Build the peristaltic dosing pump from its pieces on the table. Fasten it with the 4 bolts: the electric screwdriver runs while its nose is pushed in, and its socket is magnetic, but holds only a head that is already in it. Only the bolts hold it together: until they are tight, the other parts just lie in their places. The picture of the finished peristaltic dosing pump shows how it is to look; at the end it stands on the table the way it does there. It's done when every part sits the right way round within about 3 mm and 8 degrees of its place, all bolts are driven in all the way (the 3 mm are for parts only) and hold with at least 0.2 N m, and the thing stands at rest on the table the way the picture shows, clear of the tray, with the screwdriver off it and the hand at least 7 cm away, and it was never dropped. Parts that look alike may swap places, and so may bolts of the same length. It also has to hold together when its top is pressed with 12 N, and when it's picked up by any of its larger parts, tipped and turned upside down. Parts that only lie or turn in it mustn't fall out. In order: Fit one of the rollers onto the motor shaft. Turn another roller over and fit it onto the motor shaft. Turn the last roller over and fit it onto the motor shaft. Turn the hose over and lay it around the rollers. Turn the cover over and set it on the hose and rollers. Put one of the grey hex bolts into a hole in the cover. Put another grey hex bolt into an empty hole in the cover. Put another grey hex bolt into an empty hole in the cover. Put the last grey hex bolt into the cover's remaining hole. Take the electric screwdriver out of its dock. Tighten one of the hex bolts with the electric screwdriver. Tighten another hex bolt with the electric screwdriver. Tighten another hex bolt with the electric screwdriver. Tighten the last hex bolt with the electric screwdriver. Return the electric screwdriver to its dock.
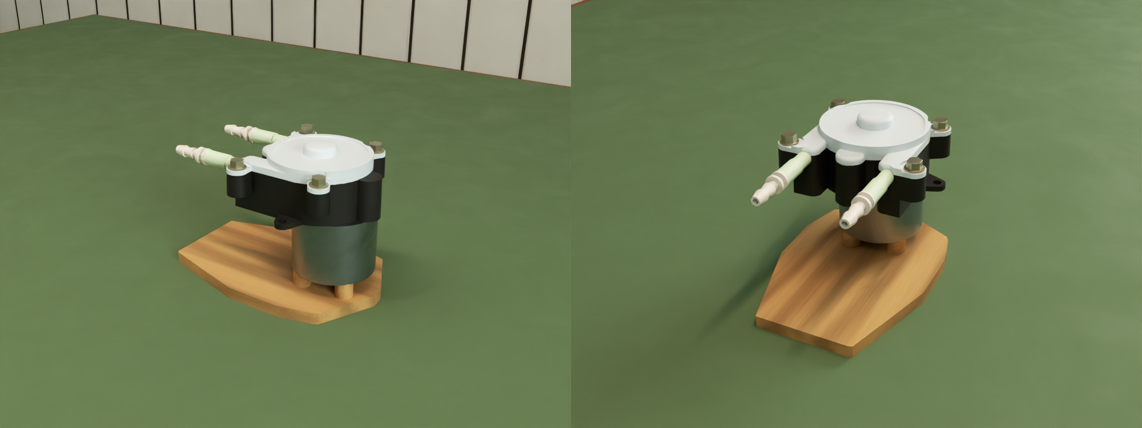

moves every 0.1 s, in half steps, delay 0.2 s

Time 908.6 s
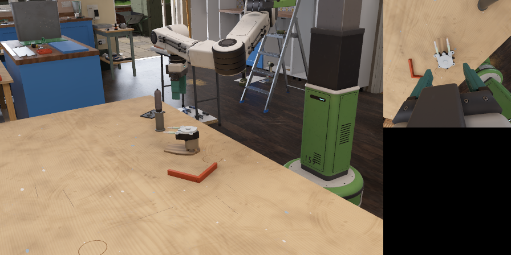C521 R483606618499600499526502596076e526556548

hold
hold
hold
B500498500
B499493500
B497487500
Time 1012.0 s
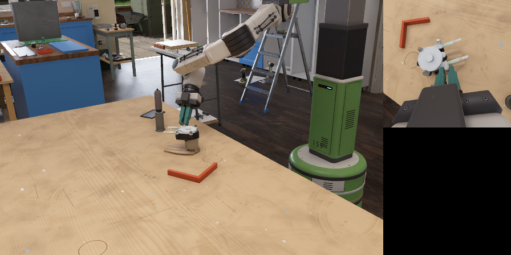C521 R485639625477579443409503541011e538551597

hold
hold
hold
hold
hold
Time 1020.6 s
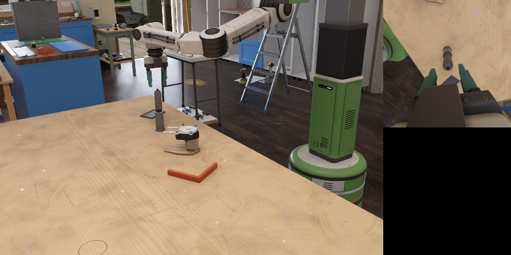C521 R457609672500600499406500467055e517556617

hold
hold
R500498500
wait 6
R500500500
R500512500
R500526500e503508500
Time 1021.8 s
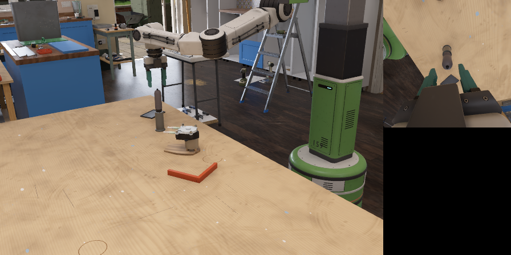C521 R457609673500600500406500466055e517556617

R501550498
R501568498
R503576500
R504568498e511530505
R503548500
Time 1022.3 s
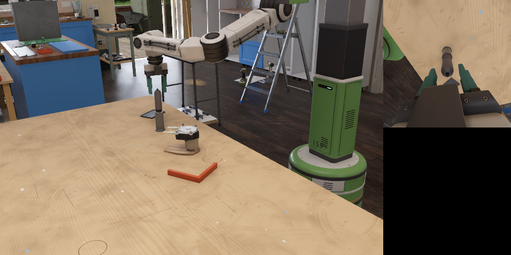C521 R457617673500600500406500466055e518561618

R500528500
R499514502
hold
hold
R500498500500500500460
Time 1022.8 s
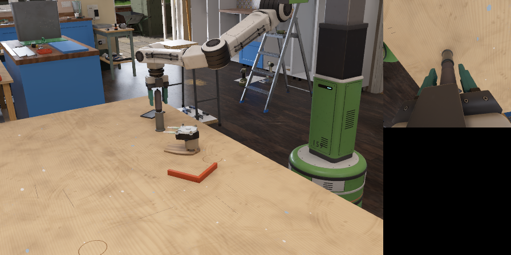C521 R457631673500600500406500466055e520566620

R500498500500500500460
R500498500500500500460
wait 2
R500500500500500500460
R500500500500500500462
R502500501
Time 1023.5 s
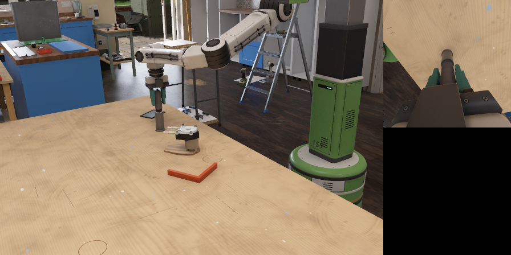C521 R457631673500600500406500466033e520566620

hold
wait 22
R502492501
R502480501
R500454500
R498428496e492464487
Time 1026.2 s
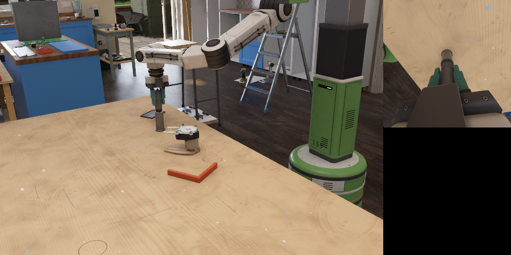C521 R457631673500600500406500466032e520566620

R498414496
R498412499
R506418492e496456485
R512422479
R524436453
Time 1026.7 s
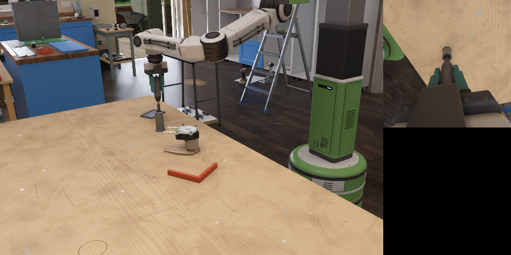C521 R457613673500600500406500466032e518558617

R537454431
R550474413e567490435
R553486405
R556494402
R554498404e584502445
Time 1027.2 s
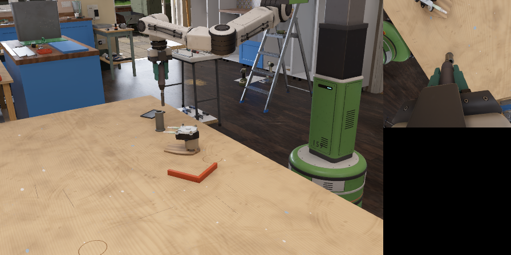C521 R464599659500600500406500466032e527552606

R554502404
R553508405e588502457
R547520418
R535528434
R521526461
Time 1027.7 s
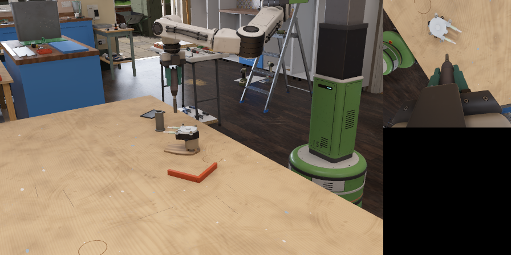C521 R478599635500600500406500466032e550552592

R510518483
R504510498
hold
R500498500
R500498500
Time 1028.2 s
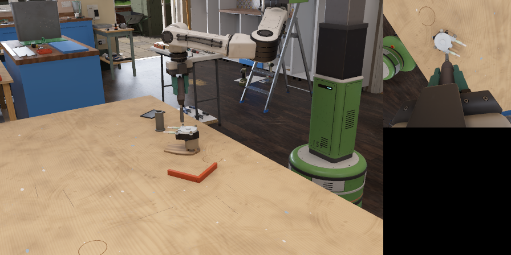C521 R484605623500600500406500466032e559556589

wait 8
R500500500
R502504501
R502508501
R503508500
R503506500e502498497
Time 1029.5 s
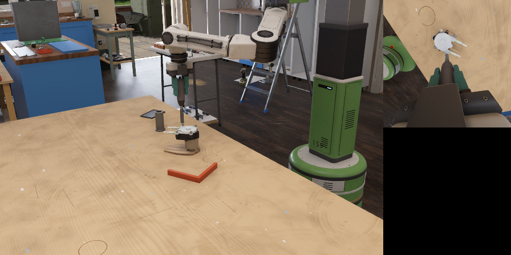C521 R485606624500600500406500466032e559556589

R500504500
R498504499
R498506499
hold
R499506502
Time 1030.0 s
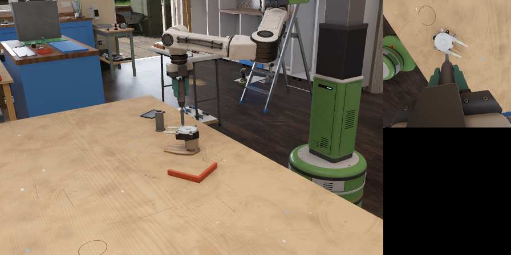C521 R485608623501600500406501466032e559556589

R499508502
R500510500
R500510500
R500512500
R499512502
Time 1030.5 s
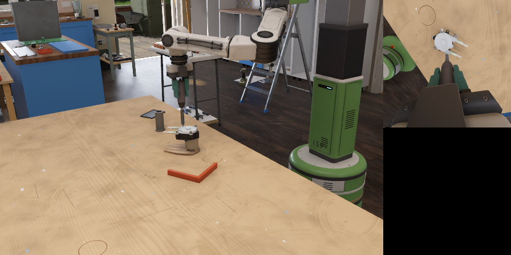C521 R485608624501600500406501466032e559557589

R500514500
hold
R498516499
R497518500
hold
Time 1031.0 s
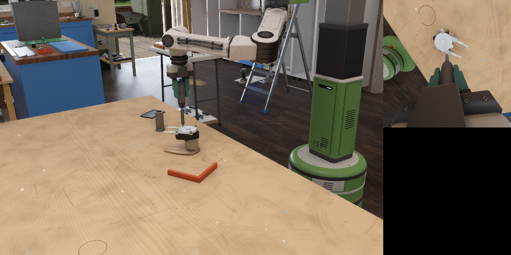C521 R485608623501600500406501466032e559557589

R500520500
hold
R498522499
R497524500
hold
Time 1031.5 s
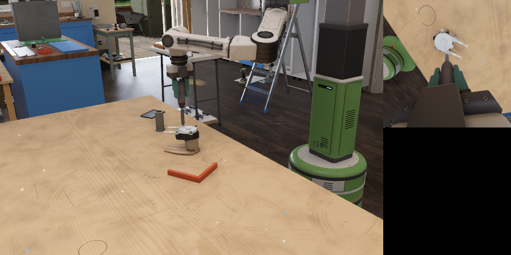C521 R485608623501600500406501466032e559557589

R500526500
R500528500
hold
R499530502
hold
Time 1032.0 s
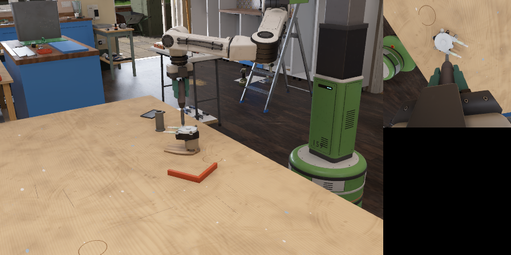C521 R485608623501600500406501466032e559557590

R498500499500500500500
R498500499
hold
hold
R500504500499500502500
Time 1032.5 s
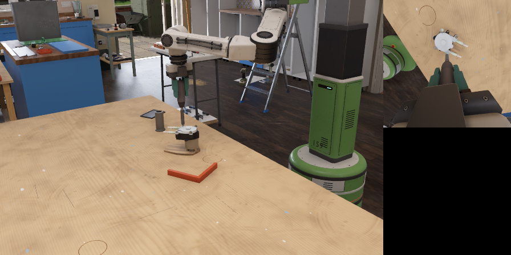C521 R485608623502600501406502466032e559557590

hold
hold
hold
hold
hold
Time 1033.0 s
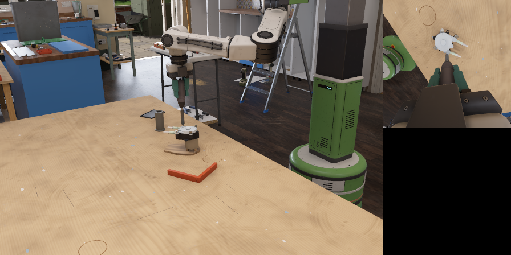C521 R485608623501600501406502466032e559557590

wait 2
R499502502
R499498502498500503500
R500494500
R500494500
R502494501
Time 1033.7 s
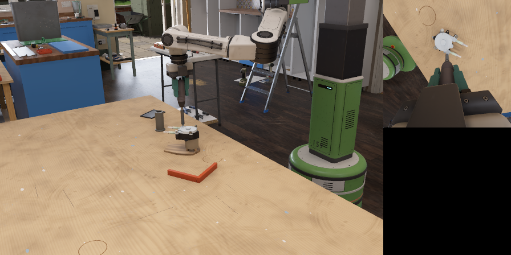C521 R485607624501600500406501466032e559557589

hold
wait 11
R502500501
R502502501
R500504500
hold
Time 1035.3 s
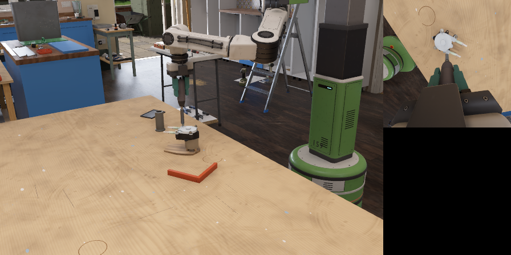C521 R485607624500600500406500466032e560557589

R499502502
R499504502
R498506499
R498506499
R500508500
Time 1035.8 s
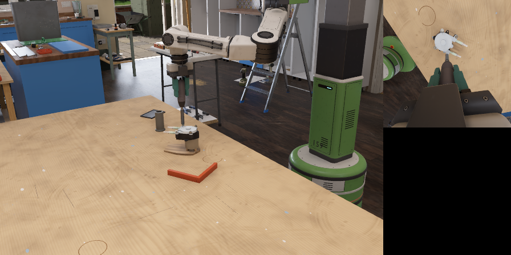C521 R485608624500600499406500465032e559557589

R500510500
R500512500
R500512500
R499512502
R497512500
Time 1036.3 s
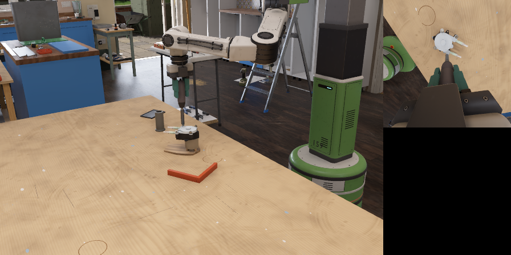C521 R485608624501600500406500466032e559558590

R497514500
hold
R499516502
R499518502
hold
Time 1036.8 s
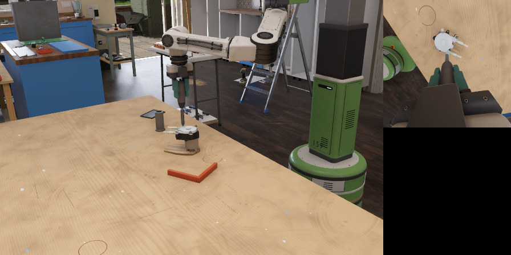C521 R485608624501600500406501466032e559558590

R499520502
R499522502
R499524502
hold
R497526500
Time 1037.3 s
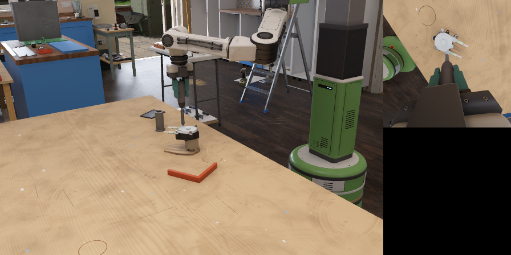C521 R485608624501600500406501465032e559558590

R497528500
hold
R498500499500500500500
R497500500
R497502500500500503500
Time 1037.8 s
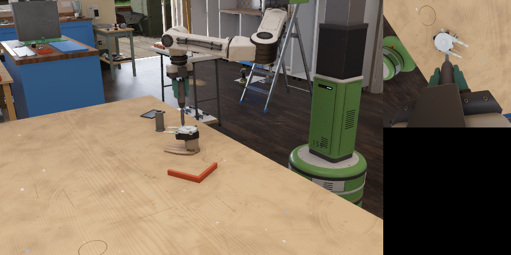C521 R485609624502600500406501466032e559558590

hold
hold
hold
hold
hold
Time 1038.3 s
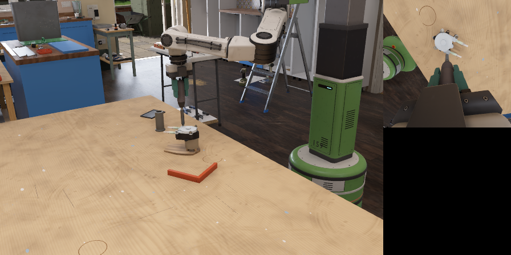C521 R485608624502600500406502466032e558558590

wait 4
R497502500
R497496500
R497492500501500506500
R499492502
R502490501
hold
hold
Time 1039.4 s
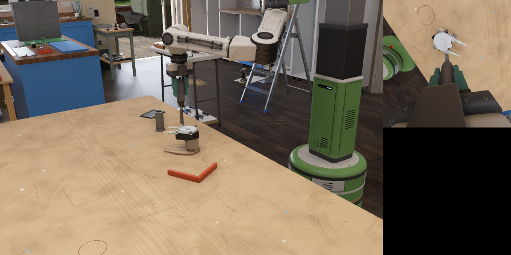C521 R484607624500600500406500466032e559558590

hold
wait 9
R502502501498500499500
R502506501
R502506501
R503504500
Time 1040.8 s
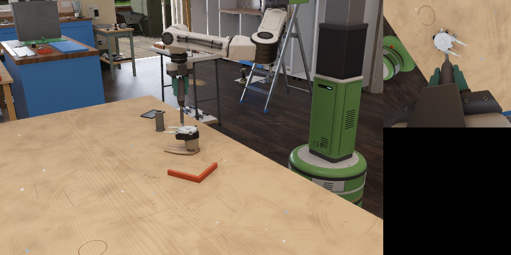C521 R485607624500600500406500466032e559558590

R501504498
hold
R498504499
hold
R500506497499500502500
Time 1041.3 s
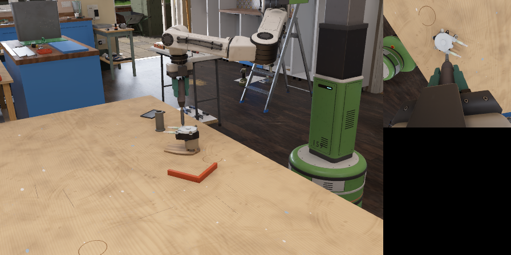C521 R485608624501600500406501466032e559558590

hold
R498508499
R498510499
R498512499
hold
R498510499
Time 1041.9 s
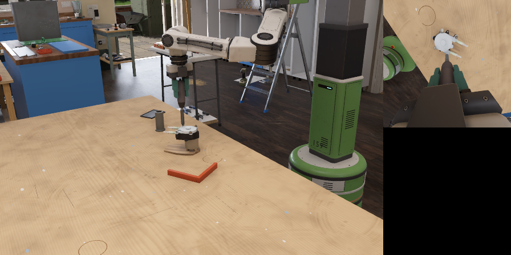C521 R485608624501600500406501466032e559558590

R500512500
R500514500
R498516499
hold
R498518499
R500520500
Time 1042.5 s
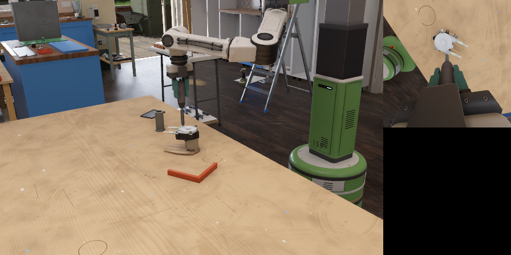C521 R485608624501600500406501466032e559559590

R500522500
hold
R497524500
R497526500
hold
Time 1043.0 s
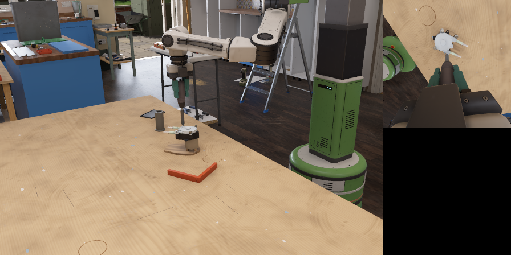C521 R485608624501600500406501466032e559559590

R500528500
hold
hold
R498530499
hold
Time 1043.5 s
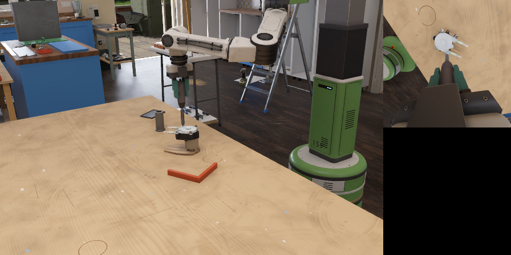C521 R485609624501600500406501466032e559559590

R500500500500500500500
R500500500499500502500
R500502500
hold
hold
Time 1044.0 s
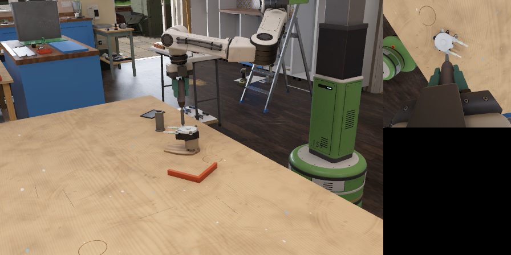C521 R485608624501600500406501466032e559559590

hold
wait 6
R498500499
R498494499
R498492499
R499490502499500502500
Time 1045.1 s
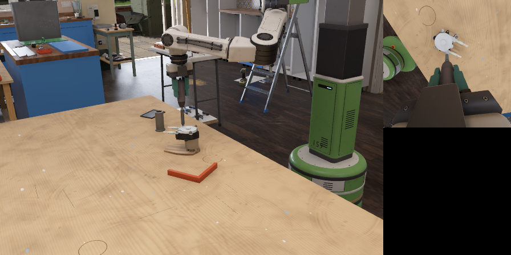C521 R485607624501600500406501466032e559559590

hold
hold
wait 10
R501500498
R501504498499500502500
R500506500
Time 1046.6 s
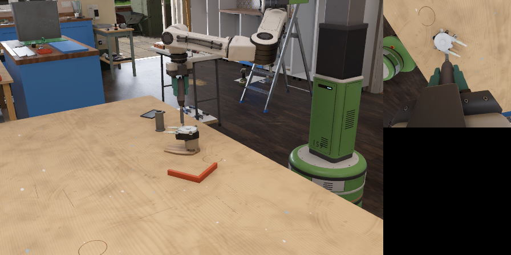C521 R484606624501600499406500466032e559558590

R500504500
R500504500
R502506501
hold
R502506501
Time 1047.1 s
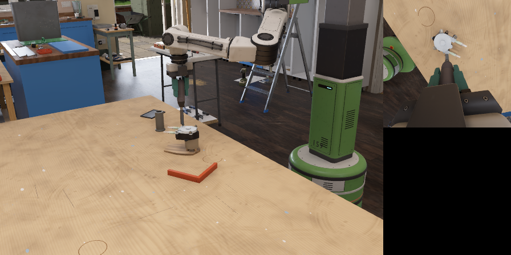C521 R485607623500600499406500466032e559559590

R502508501
R502510501
R502512501
R502514501
hold
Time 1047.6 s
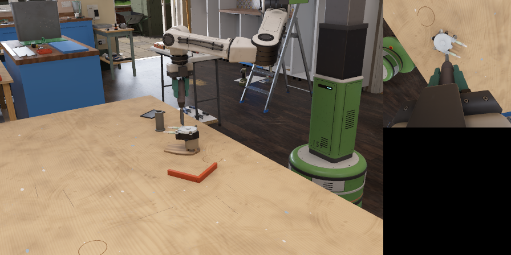C521 R485608623499600499406499466032e560559590

R502514501
R502516501
hold
R502518501
R502520501
hold
R502522501
R502524501
hold
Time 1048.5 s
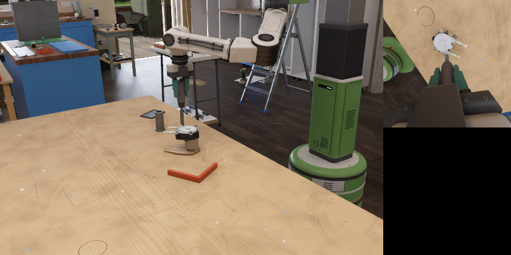C521 R485608623499600499406499466032e560559590

R500526500
R500528500
hold
R502530501
R502532501
R500500500
hold
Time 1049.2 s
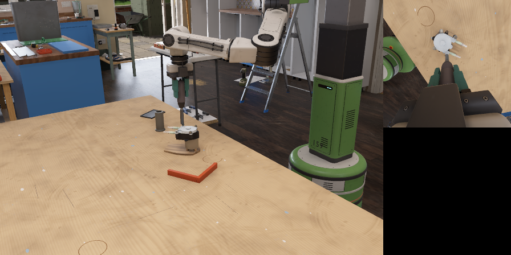C521 R485608623499600499406499466032e560560590

hold
hold
hold
hold
hold
